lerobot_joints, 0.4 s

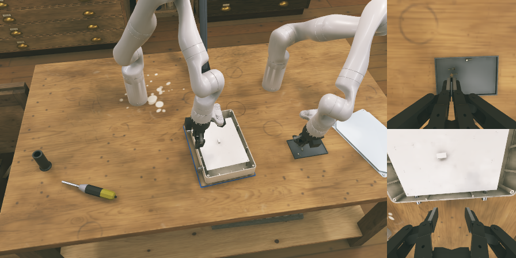R joints 45 33 15 100 -6 53 -118, 420 -100 122, -5 -10 -99, 100 0 -5, 52. L joints -30 52 -48 100 39 62 145, 453 337 54, -24 0 -97, -1 100 0, 2. Camera 1148 -214 1131, -61 9 -79, 14 99 0
{"right_j1.pos": 45.1, "right_j2.pos": 32.8, "right_j3.pos": 15.3, "right_j4.pos": 100.4, "right_j5.pos": -5.8, "right_j6.pos": 53.5, "right_j7.pos": -118.0, "right_grip.pos": 61, "left_j1.pos": -29.8, "left_j2.pos": 52.1, "left_j3.pos": -47.8, "left_j4.pos": 100.4, "left_j5.pos": 38.9, "left_j6.pos": 61.9, "left_j7.pos": 144.7, "left_grip.pos": 2}

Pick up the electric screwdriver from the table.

{"right_j1.pos": 38.9, "right_j2.pos": 34.6, "right_j3.pos": 20.3, "right_j4.pos": 100.9, "right_j5.pos": -2.6, "right_j6.pos": 56.0, "right_j7.pos": -115.4, "right_grip.pos": 61, "left_j1.pos": -28.9, "left_j2.pos": 55.8, "left_j3.pos": -46.1, "left_j4.pos": 93.4, "left_j5.pos": 29.5, "left_j6.pos": 68.3, "left_j7.pos": 137.7, "left_grip.pos": 0}
